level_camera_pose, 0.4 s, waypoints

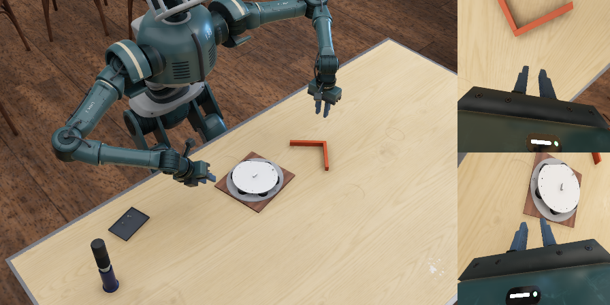R -99 1350 1226, 50 78 37, 87 -44 -23, 26. L 306 1334 1531, 0 100 0, -78 0 63, 22. Base. Camera 1432, -2 71 71, 100 2 0
R475837556550578537587456477026 L577834633500600500422500563022 B500500500

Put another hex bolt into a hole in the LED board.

R448839545534592522591462519026
